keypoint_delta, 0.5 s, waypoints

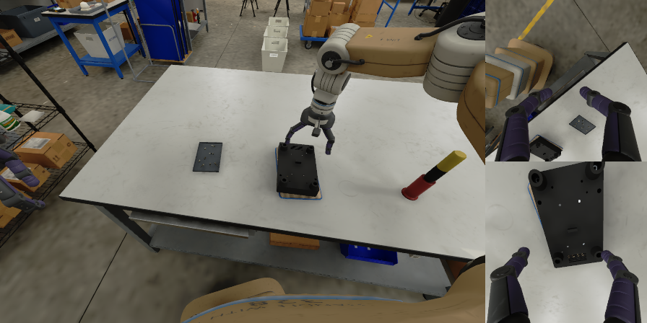R 216 469 459, 0 100 1, -94 0 35, 118, tips 0 -68 146, 0 66 147. L -370 301 182, -1 100 -1, -65 0 76, 44, tips 0 30 146, 0 -30 146. Base. Head -15 50. Camera 578, 0 77 64, 100 0 0

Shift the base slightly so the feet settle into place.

R476527477515499525483500471t500483493i500520493 L500500500499499501499499501t500501500i500500500 B500500500 E501500
